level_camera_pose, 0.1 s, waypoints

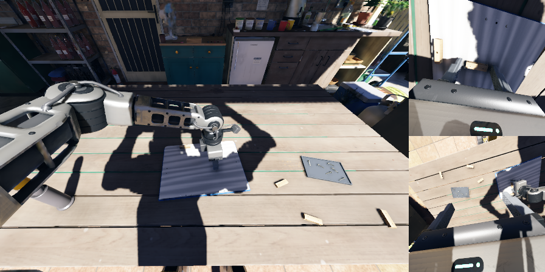R 294 45 156, 0 100 0, -100 0 2, 110. L 39 458 303, 10 100 1, 11 -1 -99, 64. Base. Head 1 47. Camera 481, 0 73 68, 100 0 0
R573511289500600500400500502110 L510615326510600501511499401064 B500500500 E500500

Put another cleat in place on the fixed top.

R573511289500600500400500500110 L509612326545589504510500401064 E499495
